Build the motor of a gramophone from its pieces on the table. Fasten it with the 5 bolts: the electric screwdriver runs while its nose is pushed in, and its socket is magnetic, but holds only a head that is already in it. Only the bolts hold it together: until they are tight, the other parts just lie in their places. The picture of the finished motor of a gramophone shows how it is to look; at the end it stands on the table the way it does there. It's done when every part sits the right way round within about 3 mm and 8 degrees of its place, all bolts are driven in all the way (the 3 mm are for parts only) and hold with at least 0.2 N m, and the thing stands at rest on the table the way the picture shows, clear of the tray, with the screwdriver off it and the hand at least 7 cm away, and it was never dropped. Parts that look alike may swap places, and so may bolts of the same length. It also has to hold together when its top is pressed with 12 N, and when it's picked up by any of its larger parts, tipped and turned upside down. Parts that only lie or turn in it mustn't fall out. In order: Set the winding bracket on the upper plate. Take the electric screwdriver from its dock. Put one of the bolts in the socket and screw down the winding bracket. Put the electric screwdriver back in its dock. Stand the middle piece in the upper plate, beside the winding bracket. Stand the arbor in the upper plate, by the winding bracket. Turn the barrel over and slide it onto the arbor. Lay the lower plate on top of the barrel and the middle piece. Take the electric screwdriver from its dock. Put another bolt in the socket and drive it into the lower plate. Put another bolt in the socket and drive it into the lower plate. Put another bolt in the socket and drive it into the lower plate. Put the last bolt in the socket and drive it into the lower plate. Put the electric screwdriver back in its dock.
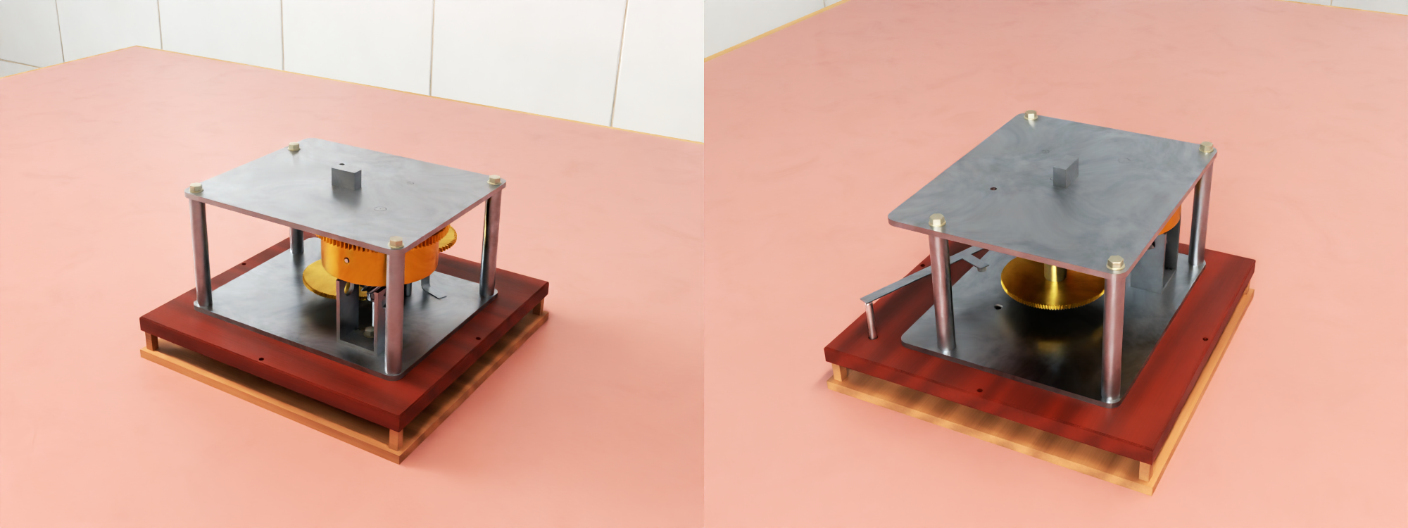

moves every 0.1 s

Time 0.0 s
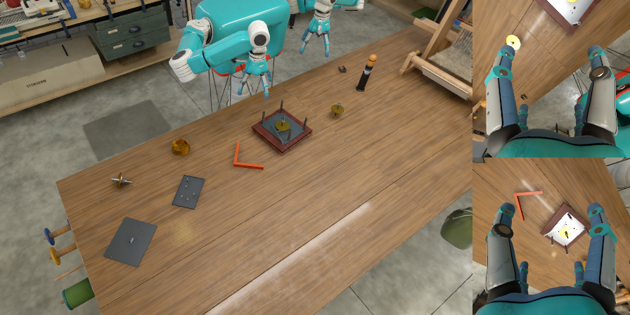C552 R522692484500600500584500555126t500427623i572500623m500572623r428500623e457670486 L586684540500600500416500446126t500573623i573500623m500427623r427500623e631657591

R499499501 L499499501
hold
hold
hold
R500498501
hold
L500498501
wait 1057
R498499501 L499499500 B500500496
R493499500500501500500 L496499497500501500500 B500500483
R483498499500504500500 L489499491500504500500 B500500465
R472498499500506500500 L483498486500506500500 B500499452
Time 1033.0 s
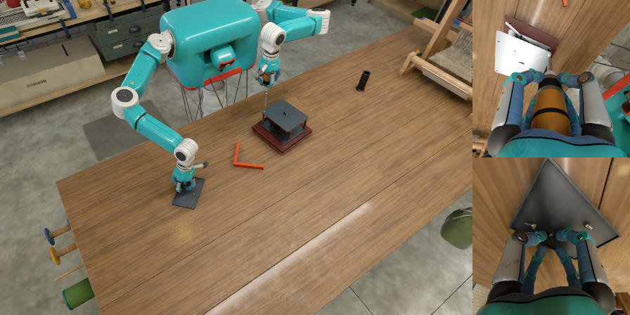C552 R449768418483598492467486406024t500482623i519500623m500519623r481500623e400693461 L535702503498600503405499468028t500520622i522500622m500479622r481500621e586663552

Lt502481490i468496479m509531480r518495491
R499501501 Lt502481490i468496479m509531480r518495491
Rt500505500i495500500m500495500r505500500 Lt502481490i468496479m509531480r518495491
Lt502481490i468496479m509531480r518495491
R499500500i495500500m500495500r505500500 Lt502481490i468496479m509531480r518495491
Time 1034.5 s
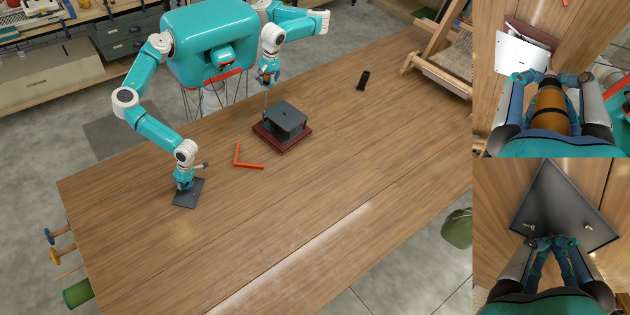C552 R449768418483598491467486406000t500495623i506500623m500506623r494500624e401693461 L535703503498600503405499468028t500520622i522500622m500479622r481500621e586663552

Rt500523482r535500469 Lt502481489i468496479m509531480r518495490
Rm500467471r534500470 Lt502481489i468496479m509531480r518495490
Lt502481490i468496479m509531480r518495491
Lt502481490i468496479m509531480r518495491
Lt502481489i468496479m509531480r518495490
Lt502481489i468496479m509531480r518495490
Lt502481489i468496479m509531480r518495490
Lt502481490i468496479m509531480r518495491
Lt502481489i468496479m509531480r518495490
Lt502481489i468496479m509531480r518495490
Lt502481489i468496479m509531480r518495490
Lt502481489i468496479m509531480r518495490
Lt502481489i468496479m509531480r518495490
Lt502481489i468496479m509531480r518495490
Lt502481489i468496479m509531480r518495490
Lt502481489i468496479m509531480r518495490
Lt502481490i468496479m509531480r518495491
Lt502481490i468496479m509531480r518495491
Lt502481489i468496479m509531480r518495490
Lt502481489i468496479m509531480r518495490
Lt502481489i468496479m509531480r518495490
Lt502481490i468496479m509531480r518495491
Lt502481490i468496479m509531480r518495491
Lt502481489i468496479m509531480r518495490
Lt502481489i468496479m509531480r518495490
Lt502481490i468496479m509531480r518495491
Lt502481490i468496479m509531480r518495491
Lt502481490i468496479m509531480r518495491
Lt502481489i468496479m509531480r518495490
Lt502481489i468496479m509531480r518495490
Lt502481490i468496479m509531480r518495491
Lt502481490i468496479m509531480r518495491
Lt502481490i468496479m509531480r518495491
Lt502481489i468496479m509531480r518495490
Lt502481489i468496479m509531480r518495490
Lt502481490i468496479m509531480r518495491
Lt502481490i468496479m509531480r518495491
Lt502481489i468496479m509531480r518495490
Lt502481489i468496479m509531480r518495490
Lt502481489i468496479m509531480r518495490
Lt502481490i468496479m509531480r518495491
Lt502481490i468496479m509531480r518495491
Lt502481489i468496479m509531480r518495490
Lt502481489i468496479m509531480r518495490
R499495501 Lt502481489i468496479m509531480r518495490
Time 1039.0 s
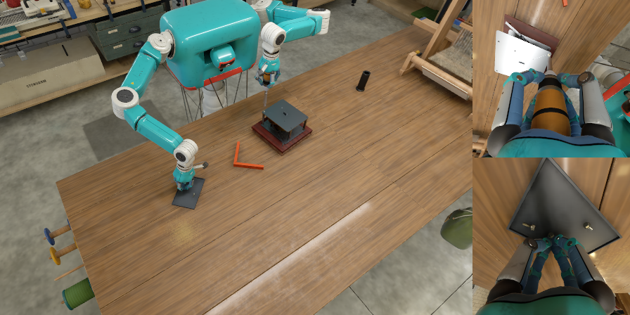C552 R449768418483598491467486406000t500496622i505500623m500505623r494500624e401693461 L535702503498600503405499468028t500520622i522500622m500479622r481500621e586663552

R499487501 Lt502481490i468496479m509531480r518495491
R505478503501500498500 L500498498499498502500t502481490i468496479m509531480r518495491
R516475509504499493500 L500497492497494505500t502481489i468496479m509531480r518495490
R528479517506498490500 L500498484495488508500t502481489i468496479m509531480r518495490
R536486524507498489500 L501499477494483512500t502481489i468496479m509531480r518495490
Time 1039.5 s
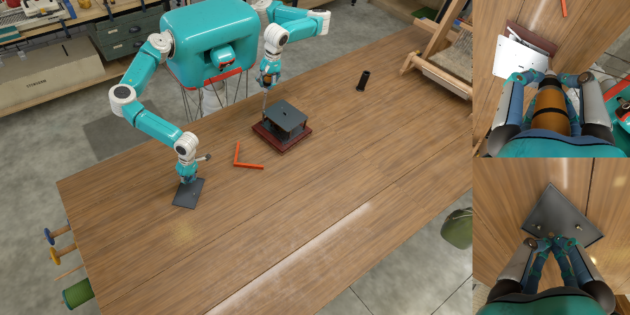C552 R456759421491600496468494406000t500496623i505500623m500505623r494500624e400690461 L534702499491600498409491459028t500520622i522500622m500479622r481500621e587664552

R541491527507498488500 L502499472494481515500t502481490i468496479m509531480r518495491
R543493527507498488500 L502499471494480517500t502481490i468496479m509531480r518495491
R544493527507498488500 L500501471495479518500t502481490i468496479m509531480r518495491
R545492527507498488500 L499504472496479518500t502481490i468496479m509531480r518495491
R544493526507498488500 L499512473497480519500t502481490i468496479m509531480r518495491
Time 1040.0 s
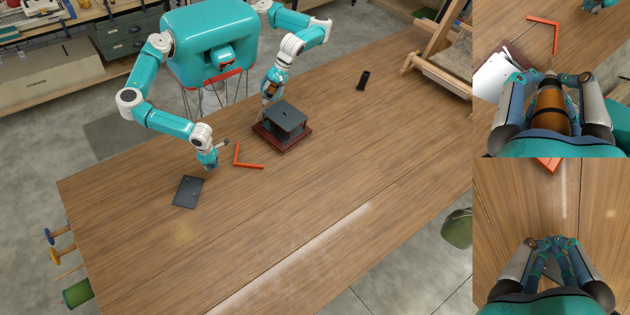C552 R481755436514599510472513405000t500496623i505500623m500505623r494500624e407693460 L534704482463591481439461431028t500520622i522500622m500479622r481500621e590673553

R542494525506498488500 L500521473498481521500t502481490i468496479m509531480r518495491
R541495524506498489500 L500528475500484520500t502481489i468496479m509531480r518495490
R540495523506498489500 L497531479500487516500t502481489i468496479m509531480r518495490
R533495519505499491500 L493526485500491511500t502481489i468496479m509531480r518495490
R521496514503500493500 L490518492500496505500t502481489i468496479m509531480r518495490
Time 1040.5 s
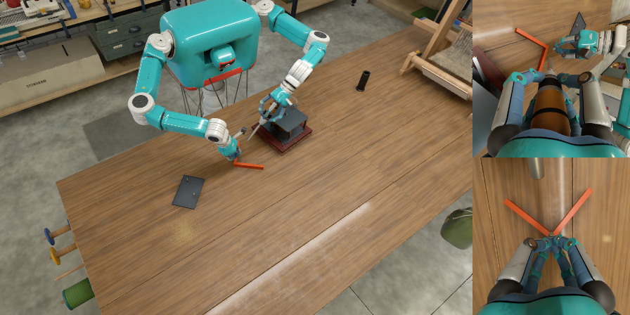C552 R503753448533592521480529406000t500496623i505500623m500505623r494500624e417699459 L533719469443576468476447419028t500520622i522500622m500479622r481500621e590690552

R511497509 L492510497t502481490i468496480m509531481r518495491
R504498505500500498500 L496503500t502481490i468496480m509531481r518495491
Lt502481490i468496479m509531480r518495491
Lt502481490i468496479m509532480r518495491
Lt502481490i468496479m509532480r518495491
Lt502481490i468496479m509531480r518495491
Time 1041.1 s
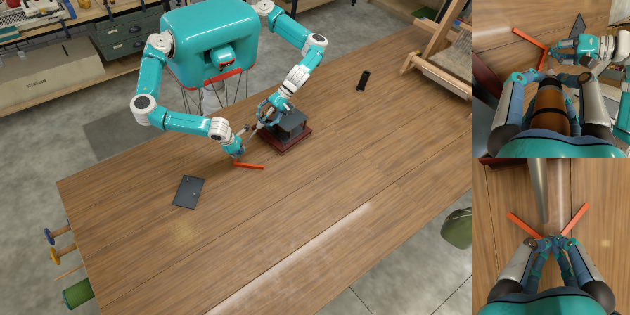C552 R506753451536591522481530407000t500496623i505500623m500505623r494500624e418700460 L531722468443575467477447419028t500520622i522500622m500479622r481500621e589692552

Lt502481490i468496479m509531480r518495491
Lt502481490i468496479m509531480r518495491
Lt502481490i468496479m509532480r518495491
Lt502481490i468496479m509532480r518495491
Lt502481490i468496479m509531480r518495491
Lt502481490i468496479m509531480r518495491
Lt502481490i468496479m509531480r518495491
Lt502481490i468496479m509532480r518495491
Lt502481490i468496479m509532480r518495491
Lt502481490i468496479m509531480r518495491
Lt502481490i468496479m509531480r518495491
Lt502481490i468496479m509531480r518495491
Lt502481490i468496479m509532480r518495491
Lt502481490i468496479m509532480r518495491
Lt502481490i468496479m509532480r518495491
Lt502481490i468496479m509531480r518495491
Lt502481490i468496479m509531480r518495491
Lt502481490i468496479m509532480r518495491
Lt502481490i468496479m509532480r518495491
Lt502481490i468496479m509532480r518495491
Lt502481490i468496479m509531480r518495491
Lt502481490i468496479m509531480r518495491
Lt502481490i468496479m509532480r518495491
Lt502481490i468496479m509532480r518495491
Lt502481490i468496479m509532480r518495491
Lt502481490i468496479m509531480r518495491
Lt502481490i468496479m509531480r518495491
Lt502481490i468496479m509532480r518495491
Lt502481490i468496479m509532480r518495491
Lt502481490i468496479m509532480r518495491
Lt502481490i468496479m509531480r518495491
Lt502481490i468496479m509531480r518495491
Lt502481490i468496479m509532480r518495491
Lt502481490i468496478m509532479r518495491
Lt502481490i468496479m509532480r518495491
Lt502481490i468496479m509531480r518495491
Lt502481490i468496479m509531480r518495491
Lt502481490i468496479m509532480r518495491
Lt502481490i468496478m509532479r518495491
Lt502481490i468496479m509532480r518495491
Lt502481490i468496479m509531480r518495491
Lt502481490i468496479m509531480r518495491
Lt502481490i468496479m509532480r518495491
Lt502481490i468496478m509532479r518495491
Lt502481490i468496478m509532479r518495491
Lt502481490i468496479m509531480r518495491
Lt502481490i468496479m509531480r518495491
Lt502481490i468496479m509531480r518495491
Lt502481490i468496478m509532479r518495491
Lt502481490i468496478m509532479r518495491
Lt502481490i468496479m509531480r518495491
Lt502481490i468496479m509531480r518495491
Lt502481490i468496479m509531480r518495491
Lt502481490i467496478m509532479r518495491
Lt502481490i467496478m509532479r518495491
Lt502481490i468496479m509531480r518495491
Lt502481490i468496479m509531480r518495491
Lt502481490i468496479m509531480r518495491
Lt502481490i467496478m509532479r518495491
Lt502481490i467496478m509532479r518495491
Lt502481490i468496479m509531480r518495491
Lt502481490i468496479m509531480r518495491
Lt502481490i468496479m509531480r518495491
Lt502481490i467496478m509532479r518495491
Lt502481490i467496478m509532479r518495491
Lt502481490i468496479m509531480r518495491
Lt502481490i468496479m509531480r518495491
Lt502481490i468496479m509531480r518495491
Lt502481490i467496478m509532479r518495491
Lt502481490i467496478m509532479r518495491
Lt502481490i468496479m509531480r518495491
Lt502481490i468496479m509531480r518495491
L500500498t502481490i468496478m509531479r518495491
L500504493501502501500t502481490i467496478m509532479r518495491
L500507490503503502500t502481490i468496478m509532479r518495491
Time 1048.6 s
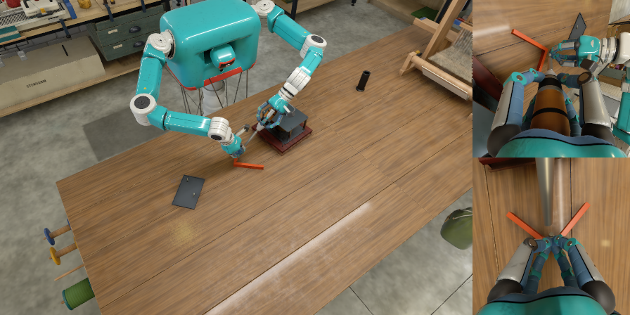C552 R506753451536591522481530407000t500496623i505500623m500505623r494500624e418700460 L531723466442575468476447419028t500520622i522500622m500479622r481500621e588693550

L498509489503503502500t502481490i468496479m509531480r518495491
L497507490t502481490i468496479m509531480r518495491
L497504495500501501500t502481490i468496478m509532479r518495491
R499497501 L497500498t502481490i467496478m509532479r518495491
Lt502481490i468496478m509532479r518495491
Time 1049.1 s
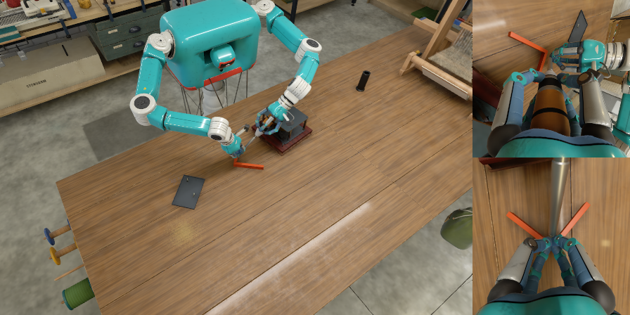C552 R506752451536591522481530407000t500496623i505500623m500505623r494500624e417700460 L529727462439574472475449418028t500520622i522500622m500479622r481500621e582695546

Lt502481490i468496479m509531480r518495491
Lt502481490i468496479m509531480r518495491
Lt502481490i468496478m509532479r518495491
Lt502481490i467496478m509532479r518495491
Lt502481490i468496478m509532479r518495491
Lt502481490i468496479m509531480r518495491
Lt502481490i468496479m509531480r518495491
Lt502481490i468496478m509532479r518495491
Lt502481490i467496478m509532479r518495491
L499499502t502481490i468496478m509532479r518495491
L498500501t502481489i468496478m509531479r518495491
L498501501t502481489i468496478m509531479r518495491
